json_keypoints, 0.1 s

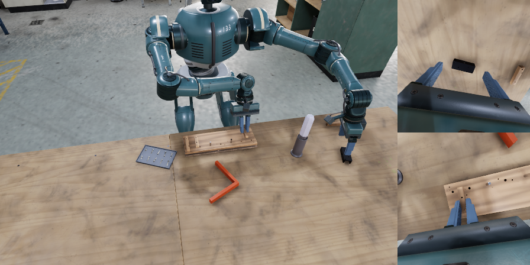R 394 92 61, 31 0 -95, 0 -100 0, 12. L 557 446 84, 6 14 -99, -94 34 -1, 95. Base. Camera 1138 -212 819, -70 10 -70, 16 99 -2
{"right": {"points": [355.8, 91.4, 174.8, 393.6, 107.7, 60.9, 393.5, 75.6, 60.8]}, "left": {"points": [550.0, 430.0, 202.6, 503.5, 465.7, 83.3, 611.4, 427.0, 84.7]}, "base": [0.0, 0.0, 0.000]}

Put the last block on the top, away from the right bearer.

{"right": {"points": [355.7, 91.5, 174.8, 393.4, 101.8, 60.9, 393.4, 81.8, 60.9]}, "left": {"points": [553.8, 438.4, 181.4, 508.2, 481.0, 63.9, 615.8, 441.3, 63.8]}, "base": [0.0, -0.2, 0.000]}
